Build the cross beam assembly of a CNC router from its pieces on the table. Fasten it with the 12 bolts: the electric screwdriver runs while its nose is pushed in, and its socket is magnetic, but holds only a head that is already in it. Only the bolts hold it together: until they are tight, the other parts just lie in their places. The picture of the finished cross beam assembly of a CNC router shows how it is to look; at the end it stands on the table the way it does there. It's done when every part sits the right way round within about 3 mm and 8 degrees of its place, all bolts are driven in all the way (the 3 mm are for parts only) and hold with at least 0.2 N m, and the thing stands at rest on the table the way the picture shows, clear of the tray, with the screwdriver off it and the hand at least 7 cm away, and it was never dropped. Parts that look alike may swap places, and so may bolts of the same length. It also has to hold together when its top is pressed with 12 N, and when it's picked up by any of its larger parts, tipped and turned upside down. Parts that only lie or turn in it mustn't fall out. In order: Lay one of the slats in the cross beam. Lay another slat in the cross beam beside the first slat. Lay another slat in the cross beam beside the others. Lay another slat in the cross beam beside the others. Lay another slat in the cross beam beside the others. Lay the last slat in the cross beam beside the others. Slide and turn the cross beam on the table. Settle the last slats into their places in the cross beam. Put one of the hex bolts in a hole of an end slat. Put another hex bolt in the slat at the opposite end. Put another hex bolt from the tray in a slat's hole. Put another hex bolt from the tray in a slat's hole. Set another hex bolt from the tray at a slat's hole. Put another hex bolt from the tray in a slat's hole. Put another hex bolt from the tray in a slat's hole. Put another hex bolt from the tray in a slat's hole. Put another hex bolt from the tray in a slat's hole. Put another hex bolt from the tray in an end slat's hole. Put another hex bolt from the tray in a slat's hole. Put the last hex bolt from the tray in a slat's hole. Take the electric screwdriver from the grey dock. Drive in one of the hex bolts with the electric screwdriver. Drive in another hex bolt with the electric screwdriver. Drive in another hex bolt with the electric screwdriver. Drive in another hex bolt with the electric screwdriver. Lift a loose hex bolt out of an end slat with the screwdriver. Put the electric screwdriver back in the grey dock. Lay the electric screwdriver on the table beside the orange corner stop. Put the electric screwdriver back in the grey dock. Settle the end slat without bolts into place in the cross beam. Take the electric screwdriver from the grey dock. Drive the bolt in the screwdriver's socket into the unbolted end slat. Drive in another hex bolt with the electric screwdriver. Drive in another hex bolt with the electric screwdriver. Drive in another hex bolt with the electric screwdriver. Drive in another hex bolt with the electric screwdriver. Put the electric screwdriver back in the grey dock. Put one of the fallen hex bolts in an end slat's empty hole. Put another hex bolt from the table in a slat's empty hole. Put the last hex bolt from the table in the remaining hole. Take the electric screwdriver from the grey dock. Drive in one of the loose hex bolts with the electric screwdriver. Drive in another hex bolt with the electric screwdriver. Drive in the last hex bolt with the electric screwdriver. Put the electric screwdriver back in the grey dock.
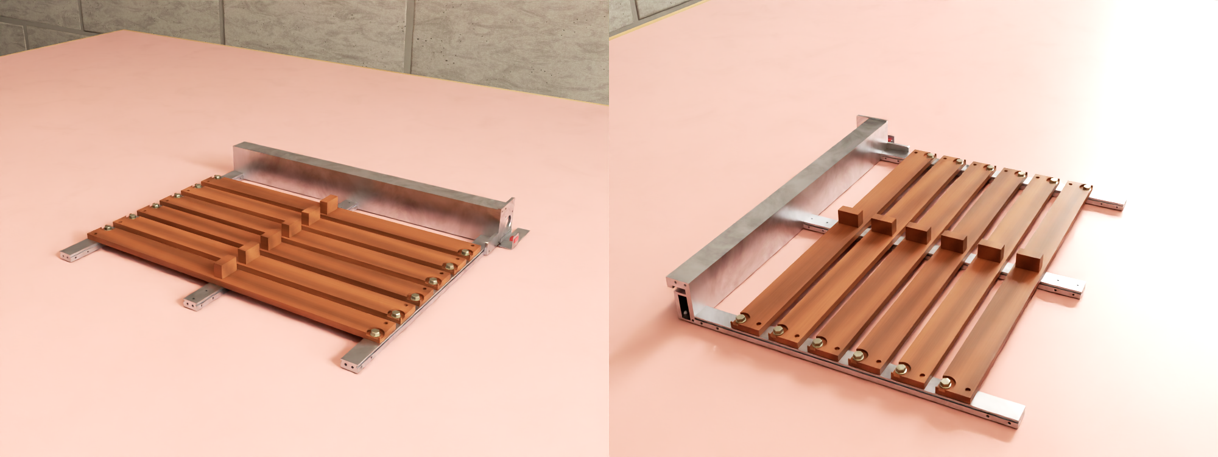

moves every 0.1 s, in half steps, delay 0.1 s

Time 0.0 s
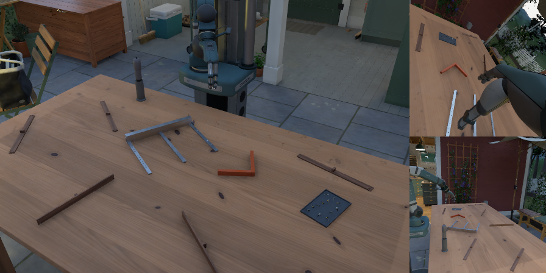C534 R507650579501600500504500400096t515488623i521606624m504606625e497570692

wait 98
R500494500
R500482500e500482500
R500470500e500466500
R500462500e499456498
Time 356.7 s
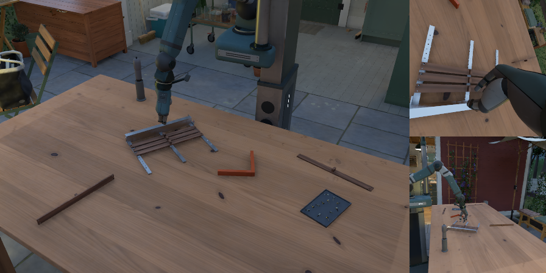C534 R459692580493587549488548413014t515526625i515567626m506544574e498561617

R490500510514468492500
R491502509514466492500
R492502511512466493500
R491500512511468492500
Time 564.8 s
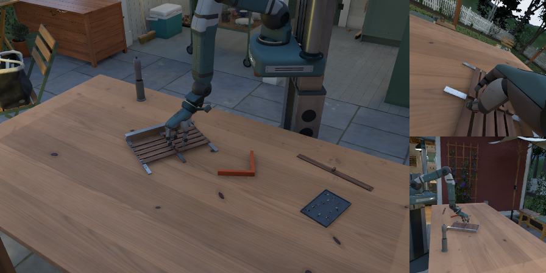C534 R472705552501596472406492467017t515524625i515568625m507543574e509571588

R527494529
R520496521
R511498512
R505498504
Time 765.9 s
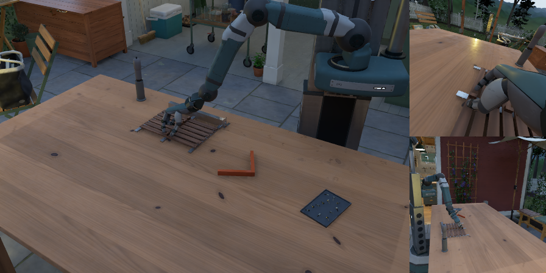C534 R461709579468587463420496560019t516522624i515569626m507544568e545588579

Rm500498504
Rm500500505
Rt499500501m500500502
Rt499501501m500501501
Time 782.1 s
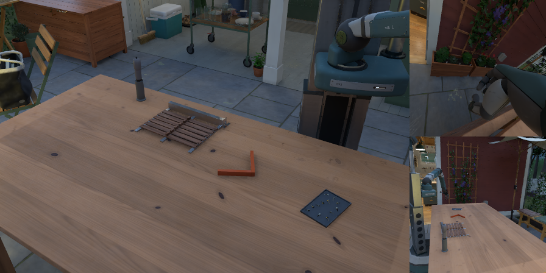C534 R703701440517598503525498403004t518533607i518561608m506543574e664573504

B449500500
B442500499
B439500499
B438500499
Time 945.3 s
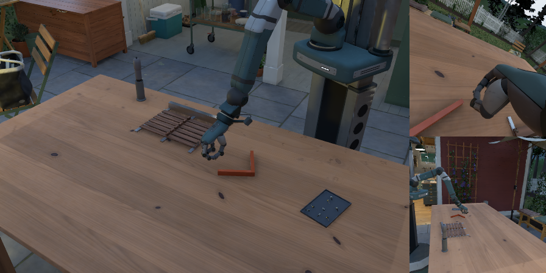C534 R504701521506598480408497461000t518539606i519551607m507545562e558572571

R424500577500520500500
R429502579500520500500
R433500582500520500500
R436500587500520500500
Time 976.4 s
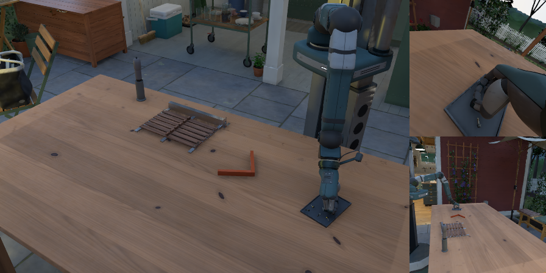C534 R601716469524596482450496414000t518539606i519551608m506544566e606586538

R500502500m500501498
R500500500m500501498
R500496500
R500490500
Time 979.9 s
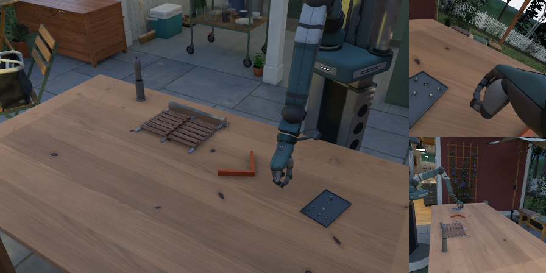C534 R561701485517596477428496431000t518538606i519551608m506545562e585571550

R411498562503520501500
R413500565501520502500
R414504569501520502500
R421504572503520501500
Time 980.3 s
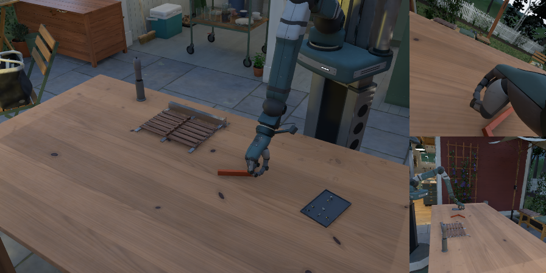C534 R542701498513596476418497442000t518538606i519551608m506545562e575570557

R424504575503520501500
R426502578503520501500
R427502580503520501500
R434500583501520502500
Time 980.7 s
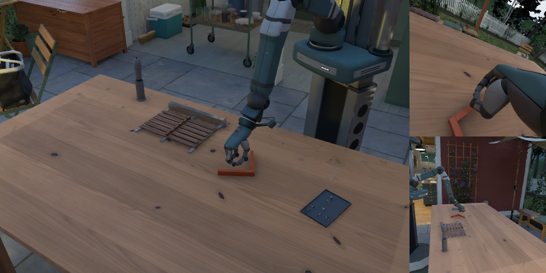C534 R525702514510596475411498455000t518538606i519551608m506545562e566570565

R438500588501520502500
R441500589503520501500
R445500591502520499500
R449500596502520499500i501496498
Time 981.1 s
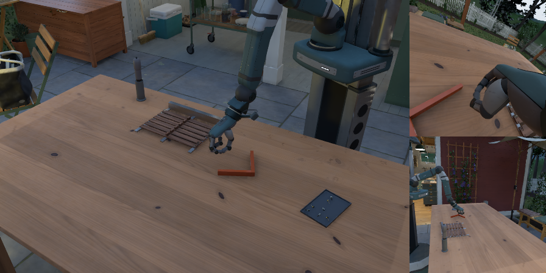C534 R512702532506597475405497469000t518538606i519551608m506545562e558569574

R453500598501522502500
R457500601501522502500t500506496
R462500602502522499500
R468500597502520499500
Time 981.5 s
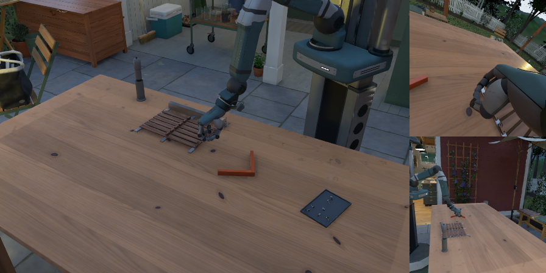C534 R502702552501597475401497485000t518538606i520551608m506545562e552568585

R472500588501518502500
R478510573501516502500
R485524556500512500500
R491532534
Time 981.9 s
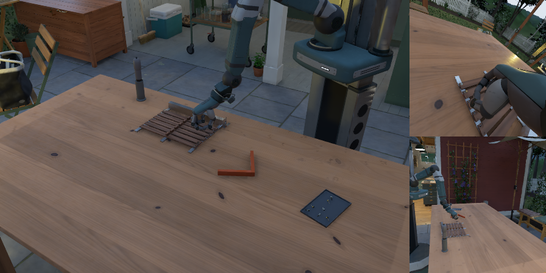C534 R496703570498597475400497498000t518539606i520551608m506545562e548568595

R495532516502502499500
R498522505
hold
Rt501505497
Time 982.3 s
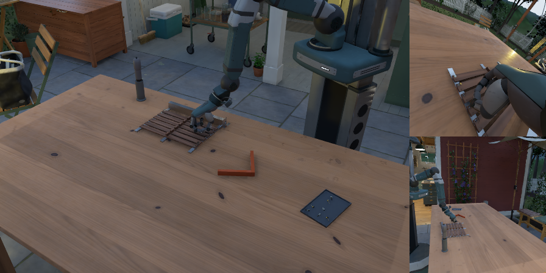C534 R495709575498597476400498501000t517539605i520551608m506545562e545574597

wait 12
Rt502505497
hold
hold
R501502493
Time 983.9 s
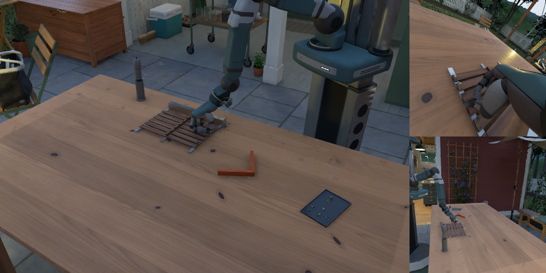C534 R495709575498597476400498501000t518539605i520551608m506545562e545574597

R503506480498496501500i501495497
R505512475500494500500
R503516480500496500500
R501516490
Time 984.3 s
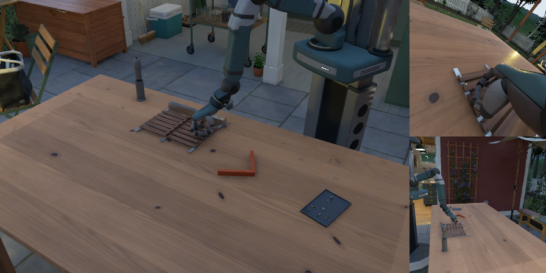C534 R495711571498597476400498498000t518540604i521551608m506545562e544576594

R501510497t500501500m500500501
R501504497m500500503
R499502498
Rt500502500m500499503
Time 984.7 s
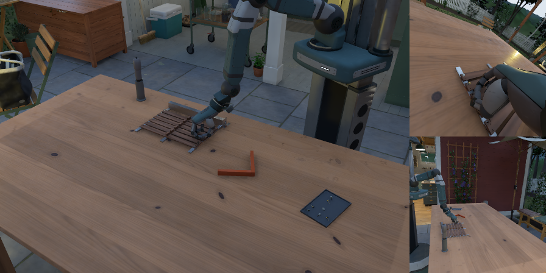C534 R495713570498597475400498498000t518540605i521549607m506545565e544578594

Rt500504499i499498498
Rm500499500
Rt501505499i500497498m500501498
Rt501504498i501496497
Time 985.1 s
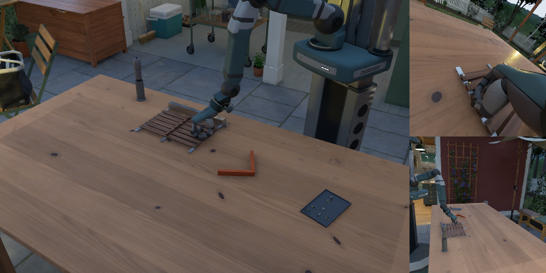C534 R495713570498597475400498498000t517541605i519549607m506544566e544578594

Rt501504498m500501498
hold
R502500499m500500499
Rm500500499
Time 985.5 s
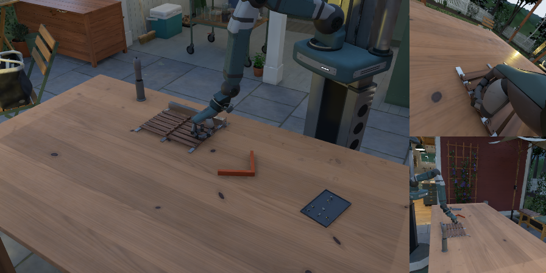C534 R495713570498597475400498498000t517541605i520549607m506545564e544578594

hold
hold
hold
hold
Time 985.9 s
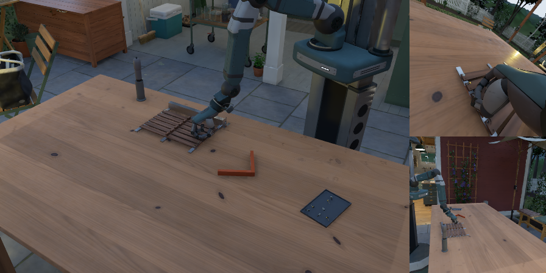C534 R496713570498597475400498498000t517541605i520549607m506545563e544578594

hold
Rt501503499i501498498m500500501
Rt501499500i500503500m500499505
Rt500495501i499508501m500501507
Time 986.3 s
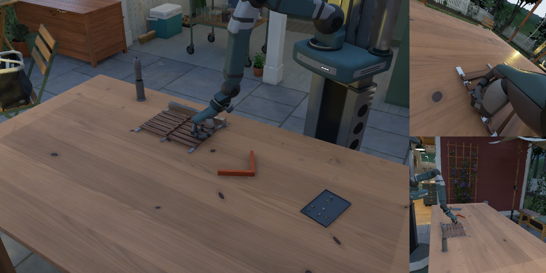C534 R496713570498597475400498498000t518541605i520550607m506545564e544578594

Rt500494501i499509501m500499509
Ri499506500m500499507
Ri499502500
hold
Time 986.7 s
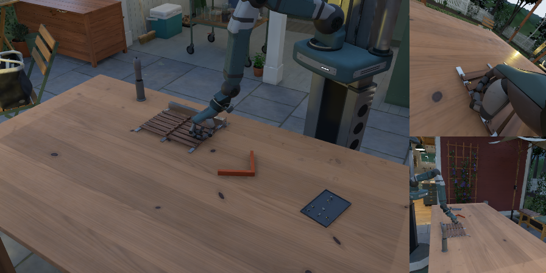C534 R496713570498597475400498498000t518536606i519558607m506543574e544578594

hold
hold
hold
hold
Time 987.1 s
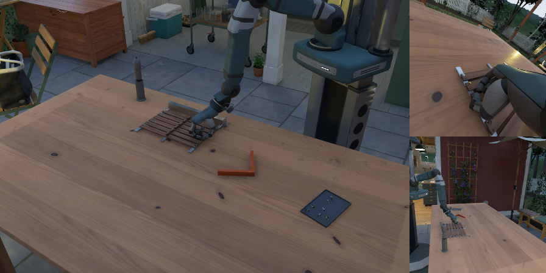C534 R496713570498597475400498498000t518535606i518558608m506543574e544578594

hold
R501498502
R501494502
R501490502
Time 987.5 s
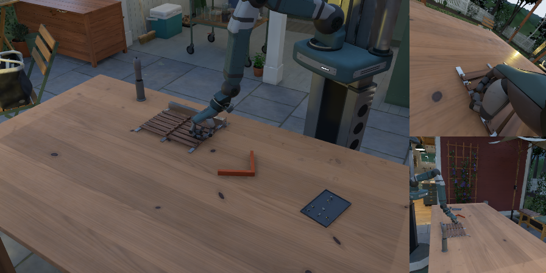C534 R496712570498597475400498498000t518535606i518558608m506543574e544577594

R503490501t500501500i500499500
R502494508t500505500i501495500
R501498518500504500500
R499502523i501495500
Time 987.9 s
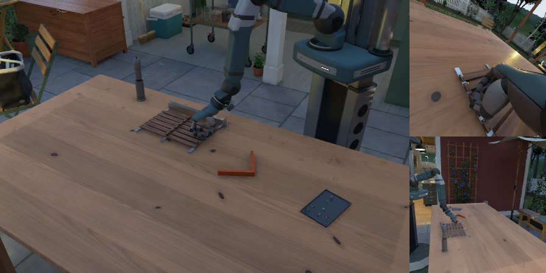C534 R496711572498597476400498499000t518538606i519555608m506543574e545576594

R500504521500504500500t500503500i500496500
R500508513t500503500
R500508504t500499500i500499500
R500508500t500501499i500497499m500500499
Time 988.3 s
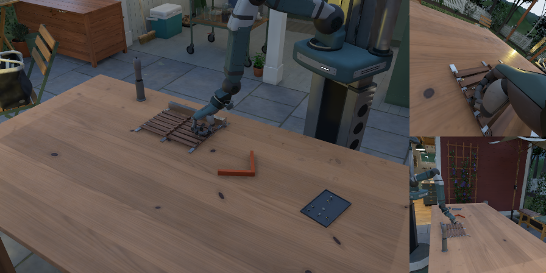C534 R496712575497597476400498501000t518540607i519552609m507543574e544577596

R500506496m500500497
R501504493
R500502491500498500500m500500497
R498500492i500498498
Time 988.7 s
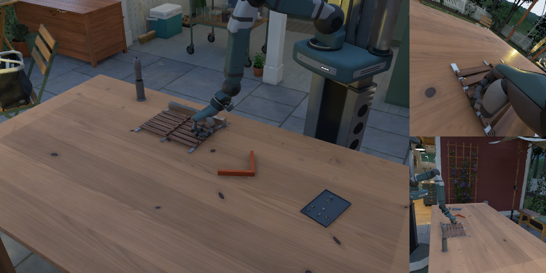C534 R496713574498597475400498501000t517540607i519551608m507543571e543578596

R499498494500498500500t500502499m500500498
R501496493
R501496493
R501496493500498500500
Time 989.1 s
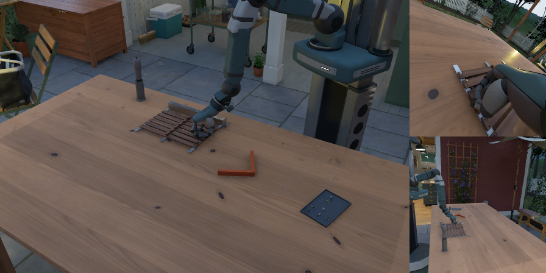C534 R496713572498597475400498500000t517540606i519551608m507543569e544577595

R501498493
R502494495
R501488497
R498484508500502500500
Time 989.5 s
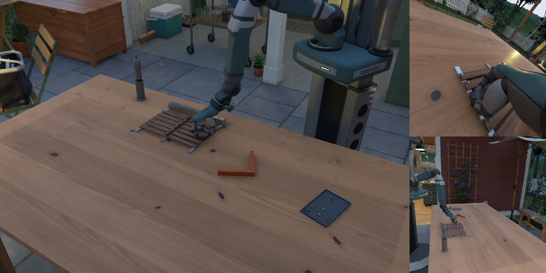C534 R496712571498597475400498499000t517540606i519551608m507543569e544577594

R494482523500504500500
R494486523500504500500
hold
hold
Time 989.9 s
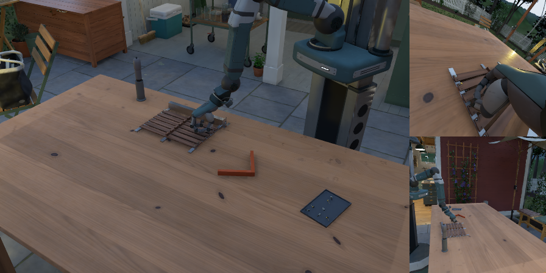C534 R495709575497597475400498501000t517540606i519551608m507543569e545573596

R500500500500500500500
hold
hold
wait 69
R500488500t500501499i500499499
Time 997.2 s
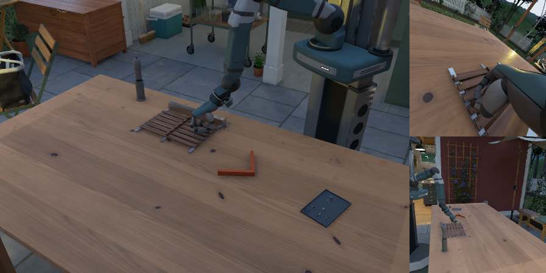C534 R495709575497597476400498501000t517540606i519551608m507543569e545573597

R499468498t500498500i499503500m500500502
R502452483500496500500t500494501i499508500m500499503
R509448457500490500500t500493502i499509500m500500505
R517460430502484499500t500495500m500500502
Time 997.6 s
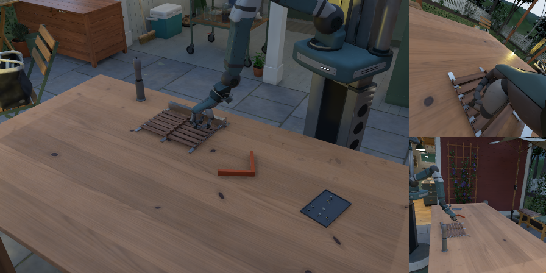C534 R495703573498597475400498500000t517538606i519555608m507543571e547568597

R522480411502478499500m499501502
R528496401503476501500
R533502396501476502500
R537502400502476499500
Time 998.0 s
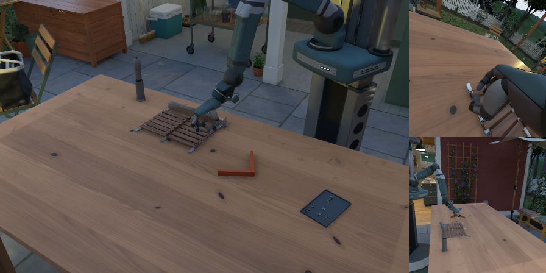C534 R500697556501597477401498485004t517533606i518561608m506544574e553564588

R542502400502476499500
R547502402501476502500
R551502404501476502500
R554500407500476500500
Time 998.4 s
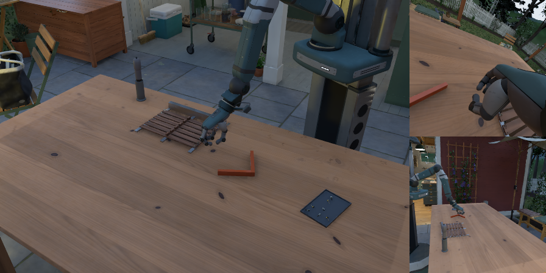C534 R508698535505598479406498467004t517533606i518561608m506544574e558566577

R556500406500476500500
R562500408502476499500
R566498412500478500500
R571498416500478500500
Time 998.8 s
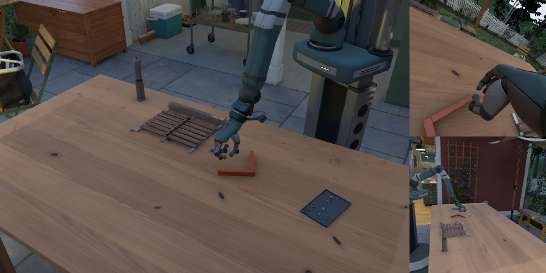C534 R520698515508598482413498451004t517533606i518561608m506544574e565567567

R571500421501478502500
R575502423501476502500
R577500424501478502500
R581498427500478500500
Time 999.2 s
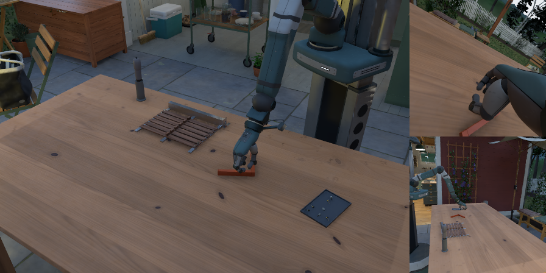C534 R535698498510598484423498437004t517533606i518561608m506544574e574569559

R584498432500478500500
R587496437500480500500
R589496438500480500500
R588498444500480500500
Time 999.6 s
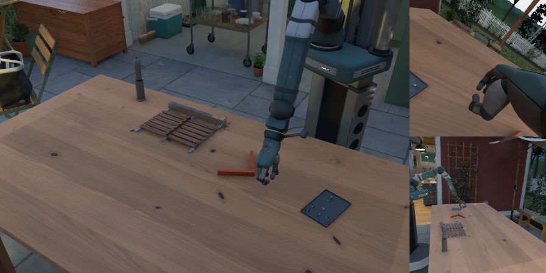C534 R553698484512598487434498425004t517533606i518561608m506544574e583570552

R585500452500482500500
R576504459499486498500
R564510468499488498500
R548516476500490500500
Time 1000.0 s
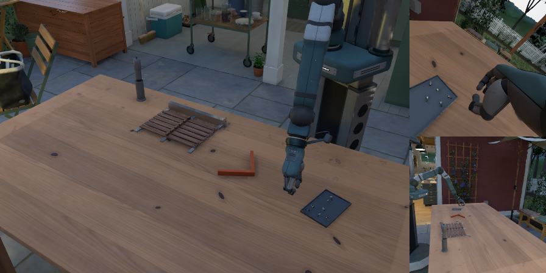C534 R571698473514598489445498417004t517533606i518561608m506544574e592571547

R528522485
R513520495
hold
hold
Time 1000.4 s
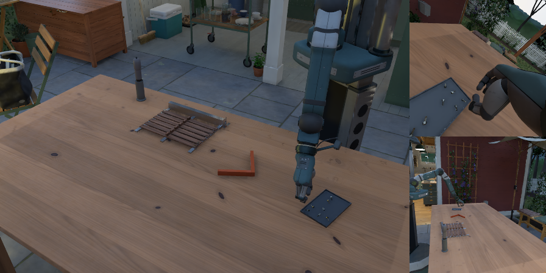C534 R577702470514598489448498414004t517533606i518561608m506544574e595575544

hold
hold
R500500500500500500500
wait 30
R503500501t500493500i499507500
R514502506504498498500t499483503i498517502
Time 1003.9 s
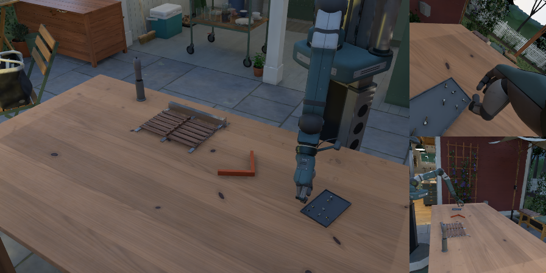C534 R578702470514598489448498414005t517533606i518561608m506544574e595575544

R527504513507498496500t498483511i497525515
R540506519512498493500t498478516i497523516
R549508524516498491500t500482513i500514511
R548510526512498493500t502486507
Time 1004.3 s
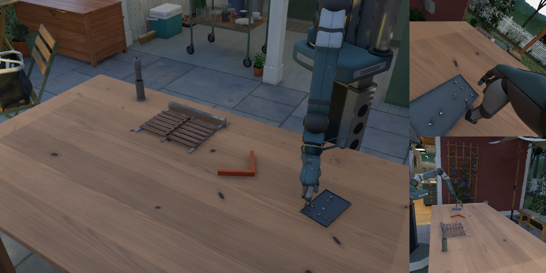C534 R586704474519598498450508414047t516506622i515591624m506544574e599574544

R546512525509496495500t501494502i501503501
R539516522504496498500
R530518518502496499500t499499500
R517520511t499499500
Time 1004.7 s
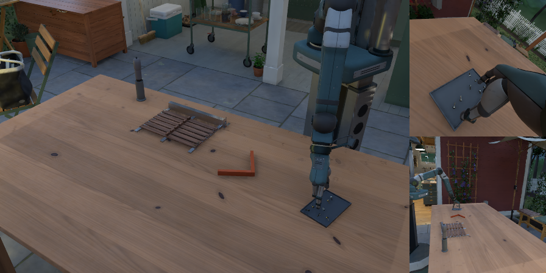C534 R594707479521598502453512413054t516500625i515594625m506544574e602574543

R507520505t499499500
Rt499500500
hold
R503500501
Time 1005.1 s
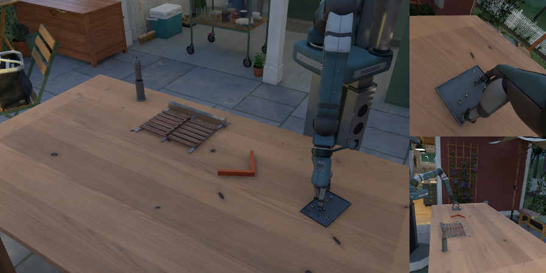C534 R595710480521598502453512413055t515499625i515594625m506544574e602575542

R505500502500498500500
R506500499
R505500497
R506500499500498500500
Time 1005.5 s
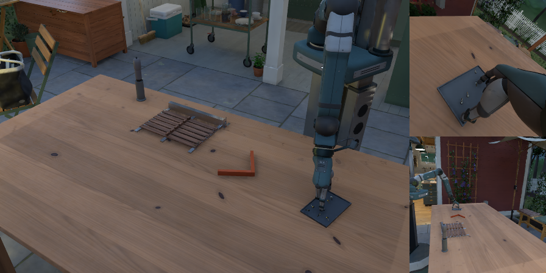C534 R596710479521598502454512412055t515499625i515594625m506544574e603575542

R506500499
R506500499
R507500501
R507500501500498500500
